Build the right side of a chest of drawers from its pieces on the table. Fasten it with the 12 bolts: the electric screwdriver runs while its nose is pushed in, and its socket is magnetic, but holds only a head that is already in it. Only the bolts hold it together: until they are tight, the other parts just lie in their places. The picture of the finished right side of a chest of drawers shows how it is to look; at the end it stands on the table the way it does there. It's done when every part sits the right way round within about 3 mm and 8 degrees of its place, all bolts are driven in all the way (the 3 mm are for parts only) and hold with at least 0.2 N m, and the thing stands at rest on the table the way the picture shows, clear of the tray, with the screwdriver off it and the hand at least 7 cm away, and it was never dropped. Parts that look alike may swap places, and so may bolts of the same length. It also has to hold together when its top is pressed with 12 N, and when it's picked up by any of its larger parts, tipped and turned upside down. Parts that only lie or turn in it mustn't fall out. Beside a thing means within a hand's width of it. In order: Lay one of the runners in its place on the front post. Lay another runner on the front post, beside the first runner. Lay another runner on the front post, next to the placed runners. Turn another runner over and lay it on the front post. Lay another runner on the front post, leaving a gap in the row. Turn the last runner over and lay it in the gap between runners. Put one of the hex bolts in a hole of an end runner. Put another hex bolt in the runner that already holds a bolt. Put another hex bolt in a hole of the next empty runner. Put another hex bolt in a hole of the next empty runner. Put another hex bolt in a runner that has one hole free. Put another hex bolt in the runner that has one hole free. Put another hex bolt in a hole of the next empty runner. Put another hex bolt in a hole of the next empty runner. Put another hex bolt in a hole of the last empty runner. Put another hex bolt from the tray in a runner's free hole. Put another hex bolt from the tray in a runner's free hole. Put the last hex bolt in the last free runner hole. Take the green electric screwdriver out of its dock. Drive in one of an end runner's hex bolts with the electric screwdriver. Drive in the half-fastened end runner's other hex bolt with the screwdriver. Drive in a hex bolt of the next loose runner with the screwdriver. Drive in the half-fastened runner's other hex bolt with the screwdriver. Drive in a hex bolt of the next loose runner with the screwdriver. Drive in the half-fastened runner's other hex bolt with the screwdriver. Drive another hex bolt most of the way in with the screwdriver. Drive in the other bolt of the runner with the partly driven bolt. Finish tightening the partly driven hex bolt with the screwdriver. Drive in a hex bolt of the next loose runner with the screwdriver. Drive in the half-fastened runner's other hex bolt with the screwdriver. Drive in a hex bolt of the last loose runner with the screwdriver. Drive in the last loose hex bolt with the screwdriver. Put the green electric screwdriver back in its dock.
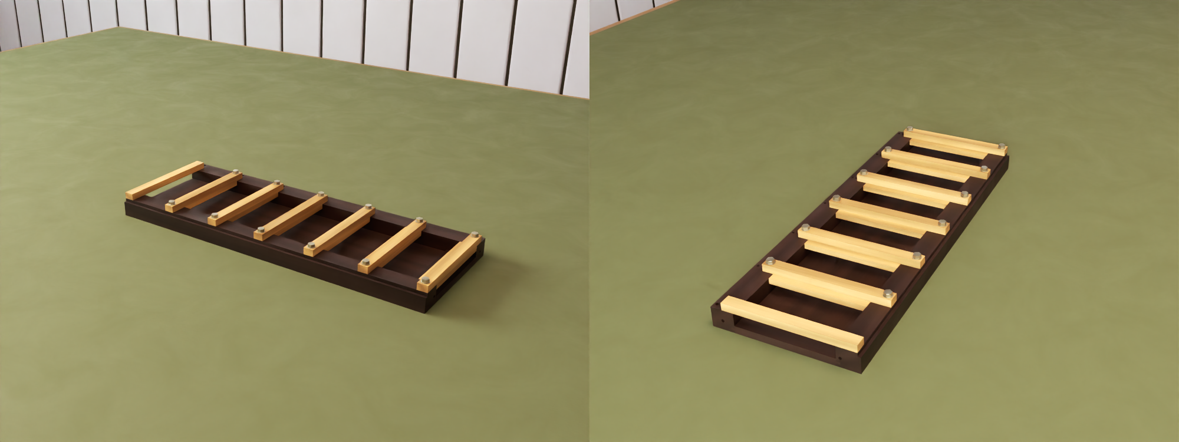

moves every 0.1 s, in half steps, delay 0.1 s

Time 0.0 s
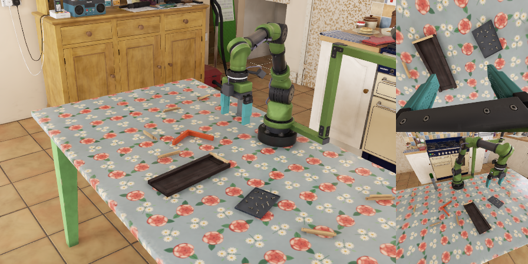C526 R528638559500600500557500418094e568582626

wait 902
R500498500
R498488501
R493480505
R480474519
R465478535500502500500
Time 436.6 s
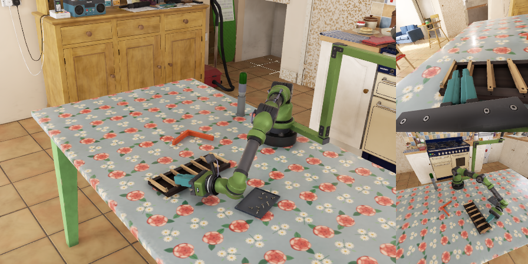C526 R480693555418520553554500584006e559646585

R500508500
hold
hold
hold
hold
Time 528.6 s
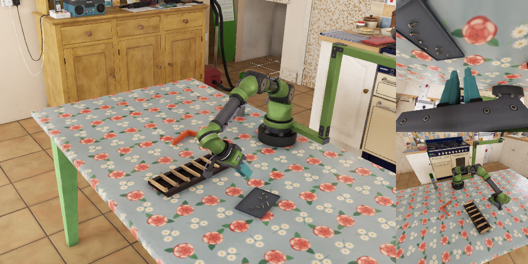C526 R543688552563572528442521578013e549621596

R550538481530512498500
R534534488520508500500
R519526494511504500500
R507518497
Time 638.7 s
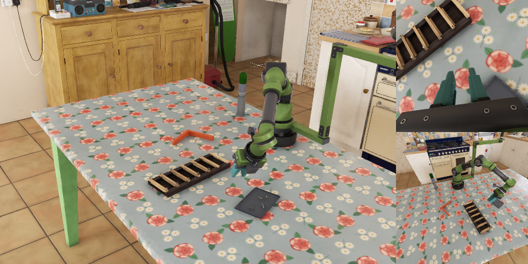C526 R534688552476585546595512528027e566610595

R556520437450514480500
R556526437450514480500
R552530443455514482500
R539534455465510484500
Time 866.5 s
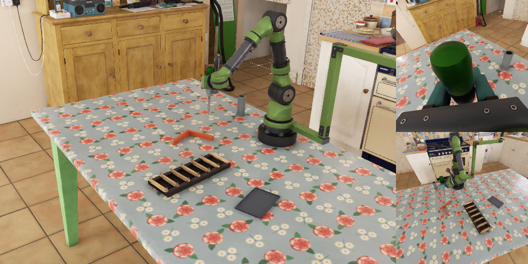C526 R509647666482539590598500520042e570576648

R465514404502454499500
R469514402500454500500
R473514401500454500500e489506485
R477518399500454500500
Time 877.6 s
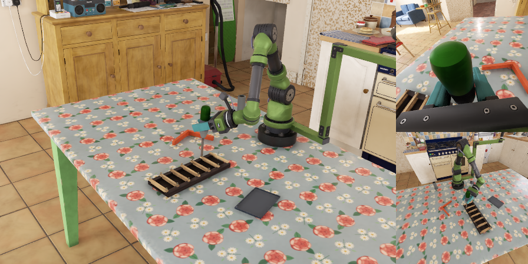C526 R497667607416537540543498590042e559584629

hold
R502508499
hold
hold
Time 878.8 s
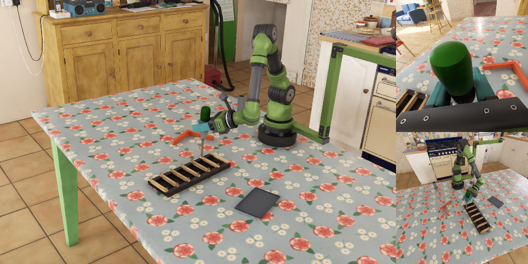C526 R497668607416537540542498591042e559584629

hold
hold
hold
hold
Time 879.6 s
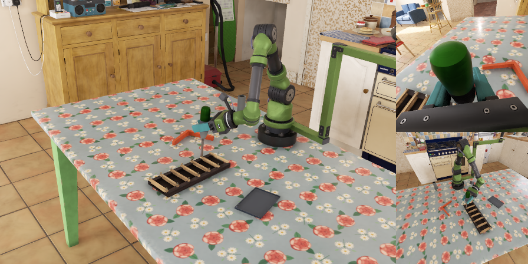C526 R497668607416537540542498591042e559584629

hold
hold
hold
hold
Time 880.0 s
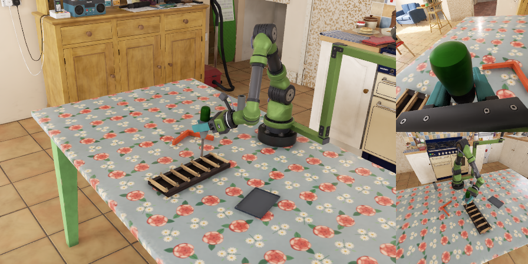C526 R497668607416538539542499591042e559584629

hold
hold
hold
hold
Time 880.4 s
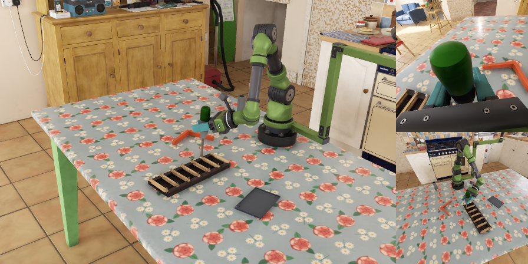C526 R497668607416538539542499591042e559584629

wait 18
R500506500
R500508500
hold
R501506502499500498500
R501508502
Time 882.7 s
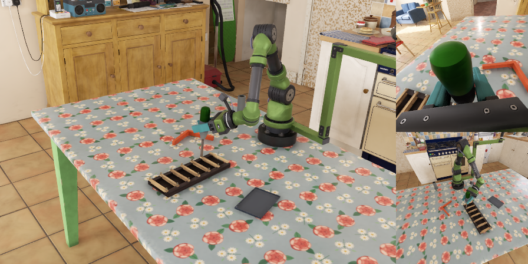C526 R497668607416538539542498591042e559584629

R501508502498502496500
R501508502
R501508502498500496500
R499508503
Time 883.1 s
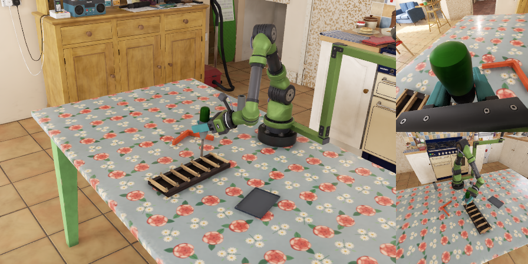C526 R497668607417539540543499590042e559584629

R499506503498500496500
R499506503498500496500
R499508503498500496500
R499508503498500496500
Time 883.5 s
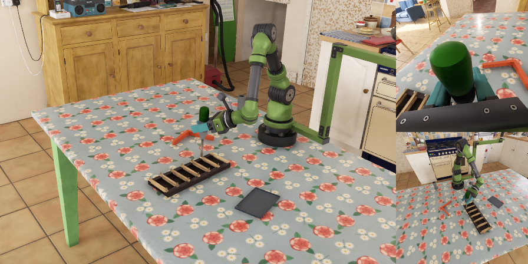C526 R496669608417540539542499591042e559584630

R499506503498500496500
R499506503498500496500
R499508503
R499508503499500498500
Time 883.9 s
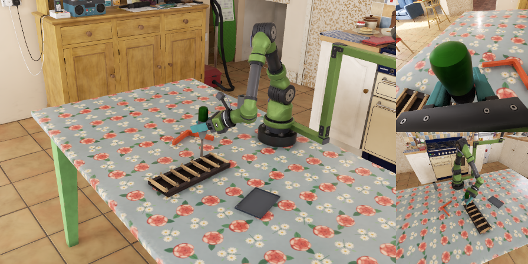C526 R496669608418542539542499591042e559583631

hold
R500508500499500498500
hold
hold
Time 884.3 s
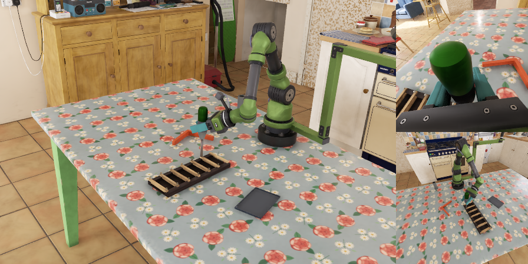C526 R495669608418543538542500591042e559583631

hold
hold
hold
hold
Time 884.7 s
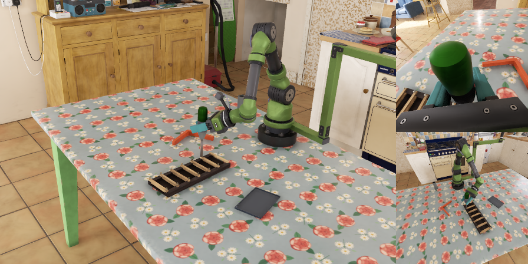C526 R495669608418543538542499591042e559583631

hold
hold
hold
hold
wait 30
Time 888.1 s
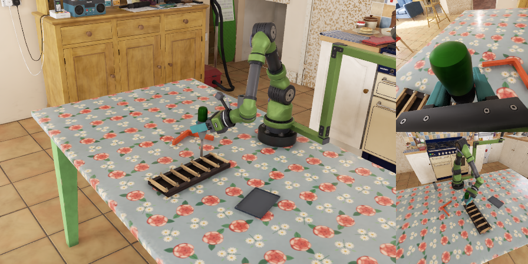C526 R495669608418543538542499591042e559583631

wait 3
R502502499500500500500
R503494497503500503500
R509492490509500507500
R516494482514502513500
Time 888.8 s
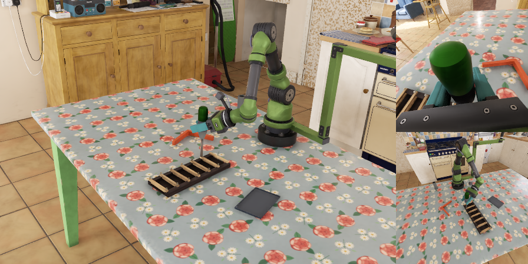C526 R496668608418542539542499591042e559583631

R520498476520502517500
R521498474523500518500
R523500473524500520500
R525502472524500520500
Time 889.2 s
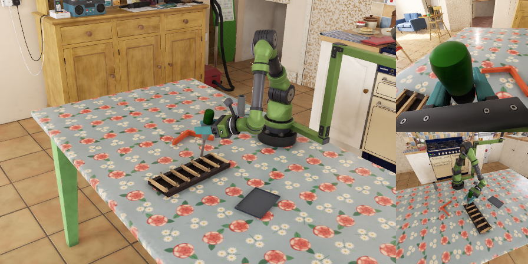C526 R500667603414525545544491589042e559589620

R524502475521498519500
R521502478519498518500e512538451
R516502482514500513500
R510502487510502509500
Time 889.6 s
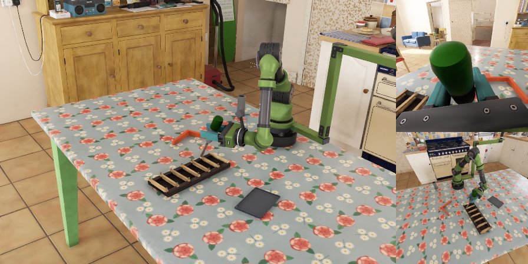C526 R505668598411503546545483588042e562597607

R506494493
R505482496499500498500
R505472496489498489500
R507468491479500481500
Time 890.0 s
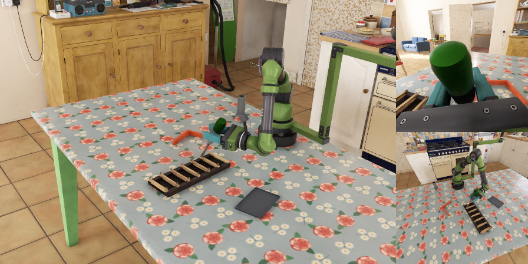C526 R506666596412498547546481587042e564599605

R512474486469500474500
R516484482463500470500
R514496483466500471500
R512506486473500477500
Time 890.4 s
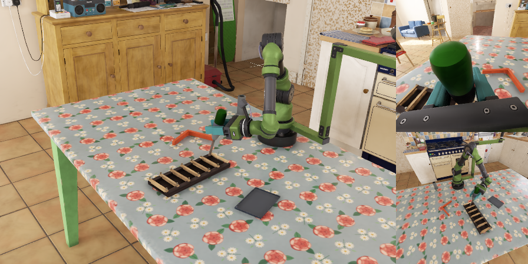C526 R509661593414524544544491590042e565588617

R507512491482500484500
R507512495488500488500
R503510497492500492500
R501508497
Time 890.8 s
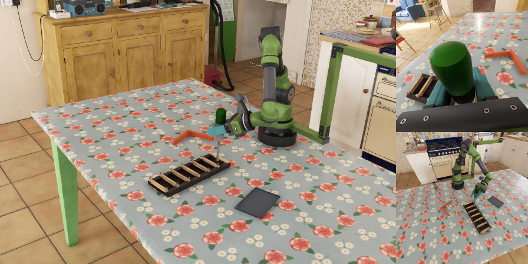C526 R511664591418542540543499590042e564585623

R500504500497500499500
R500500500
hold
hold
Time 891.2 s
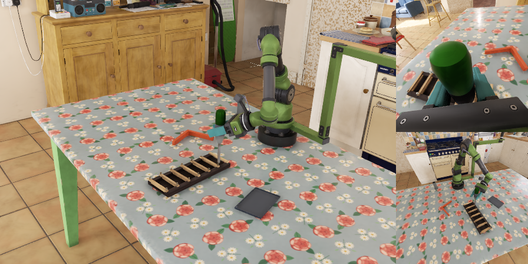C526 R511665591419544538543500590042e564585624

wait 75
R500500500
R498504501
R497506503
R499506503
R501504502
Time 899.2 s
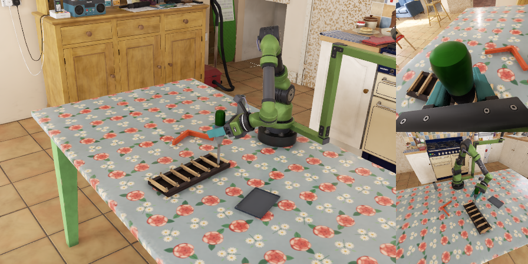C526 R510666591419544538543500590042e563585623

R500502500
R500502500
hold
hold
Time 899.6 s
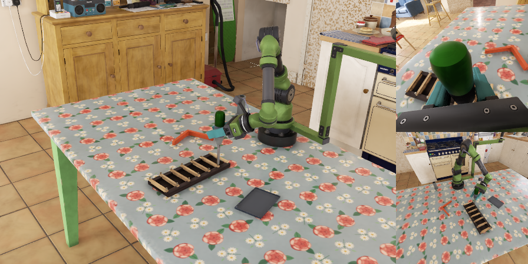C526 R510667592419544538543500590042e563586623

hold
hold
hold
hold
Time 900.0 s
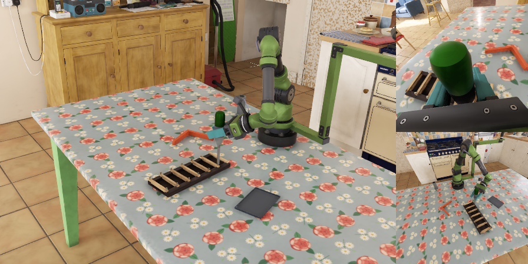C526 R510667592419544538543500590042e563586623

hold
hold
hold
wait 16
R502502499
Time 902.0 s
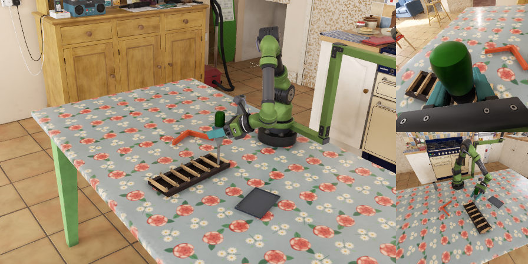C526 R510667592419544538543500590042e563586623

R502506499e490506498
R500506500
R500508500
R500508500
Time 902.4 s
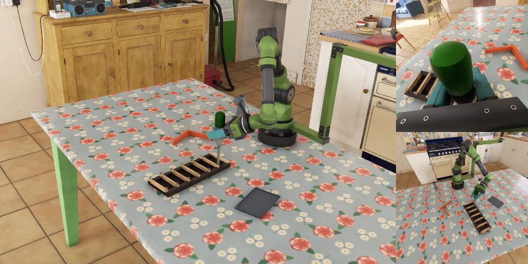C526 R511667591419544539543500590042e562586623

R502508499
hold
hold
hold
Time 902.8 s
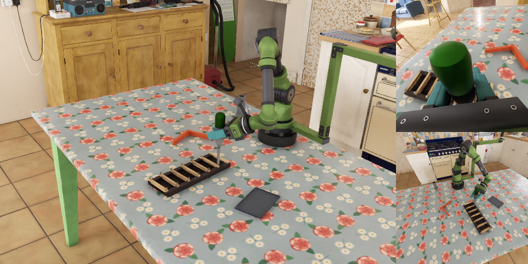C526 R511668591419544539543500590042e561586622

hold
hold
hold
hold
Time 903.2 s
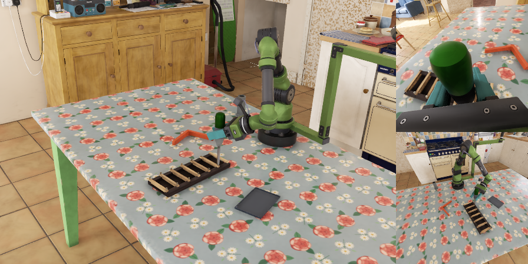C526 R511668591419544539543500590042e561586622

hold
hold
hold
hold
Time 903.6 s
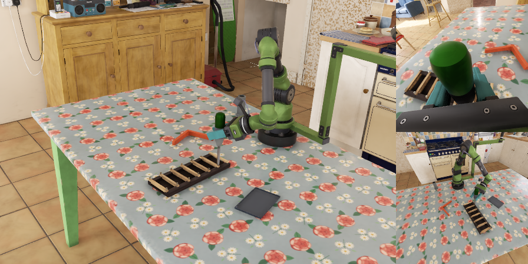C526 R511668591419544539543500590042e561586622

hold
hold
hold
hold
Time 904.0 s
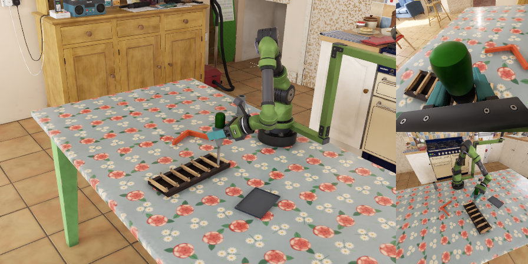C526 R511668591419544539543500590042e561586622

hold
hold
hold
hold
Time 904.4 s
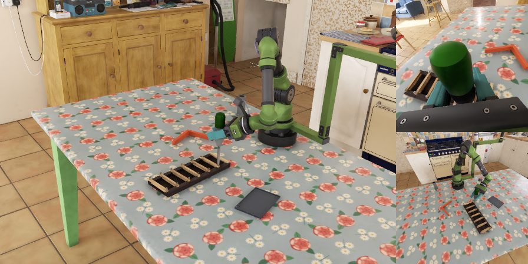C526 R511668591419544539543500590042e561586622

hold
hold
hold
hold
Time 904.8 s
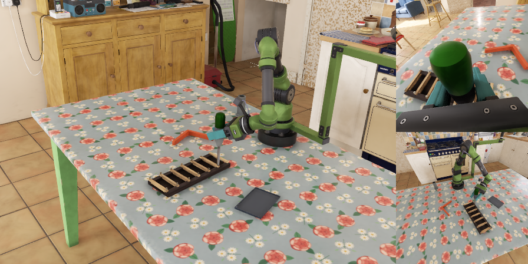C526 R511668591419544539543500590042e561586622

hold
hold
hold
hold
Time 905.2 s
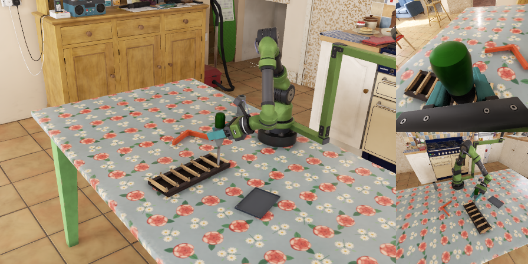C526 R511668591419544539543500590042e561587622

hold
hold
hold
hold
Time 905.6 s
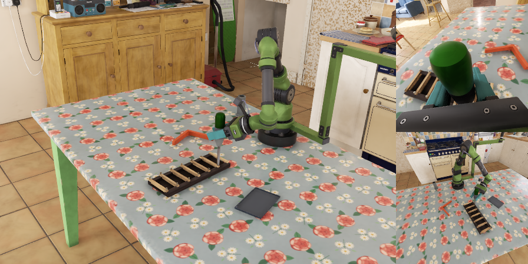C526 R511668591419544539543500590042e561587622

hold
hold
hold
hold
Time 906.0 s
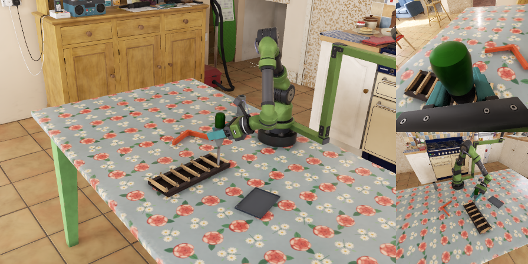C526 R511668591419544539543500590042e561587622

hold
hold
hold
hold
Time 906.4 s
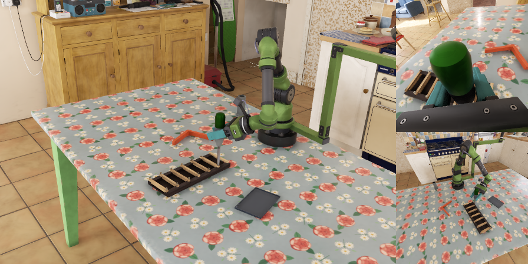C526 R511668591419544539543500590042e561587622

hold
hold
hold
hold
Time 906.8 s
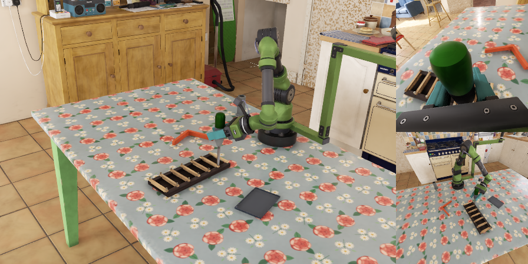C526 R511668591419544539543500590042e561587622

hold
R501506502
R501508502
R501508502
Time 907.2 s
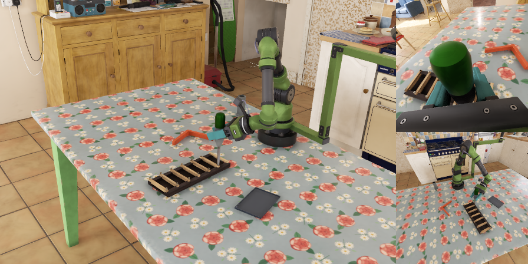C526 R511668592419544538543500590042e561587622

R500508500
R500508500
R500508500
hold
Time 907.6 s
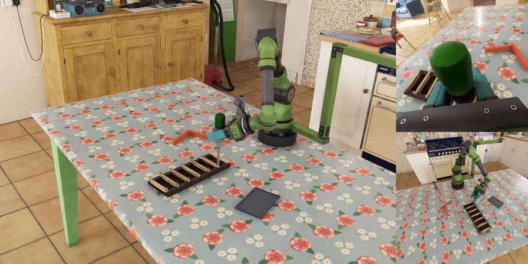C526 R511669591419544539543500590042e561587622

hold
hold
hold
hold
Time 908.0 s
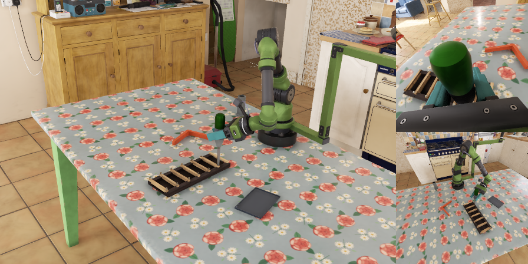C526 R511669591419544539543500590042e561587622

hold
R501508502
hold
hold
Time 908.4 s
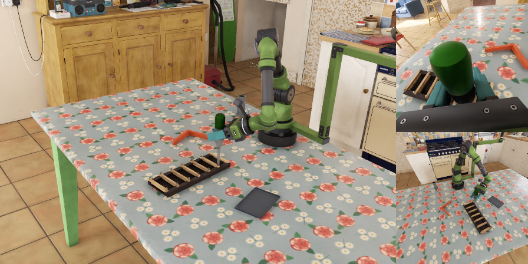C526 R511669592419544538543500590042e561587622

hold
hold
hold
hold
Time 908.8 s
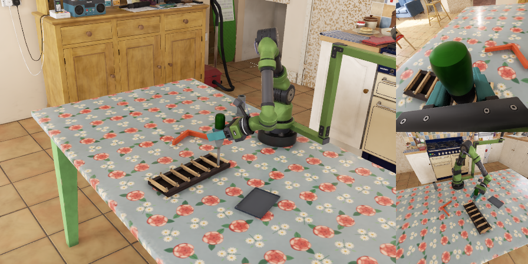C526 R511669592419544538543500590042e561587622

hold
hold
R500508500
hold
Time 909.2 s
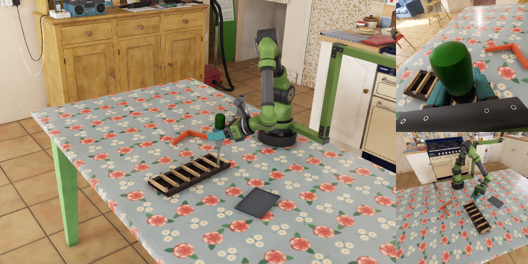C526 R511669592419544538543500590042e561587622

hold
hold
hold
hold
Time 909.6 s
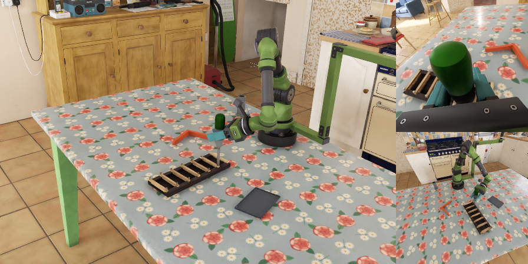C526 R511669591419544538542500591042e561587622

hold
hold
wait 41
R500506500
R497500499503500497500
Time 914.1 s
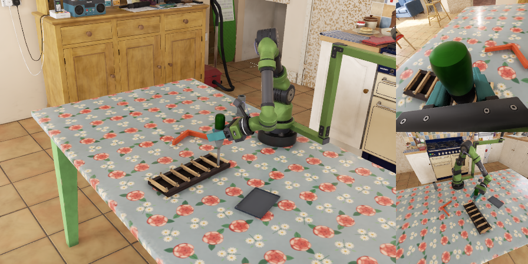C526 R511669591419544539543500590042e561587622

R495494493506500493500
R489498489511500489500
R482504484514500483500
R477506482517500480500
